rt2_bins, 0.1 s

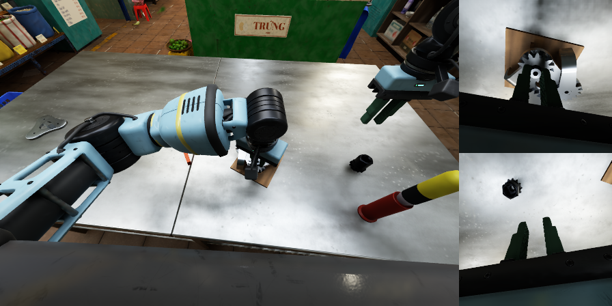R 535 -349 179, 0 0 -100, 0 100 0, 24. L 465 -68 65, 17 -9 -98, 49 87 0, 16. Base. Camera 210 3 462, 57 3 -82, 5 -100 0

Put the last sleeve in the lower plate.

0 128 128 128 128 128 128 200 128 128 127 128 128 128 233 128 128 128
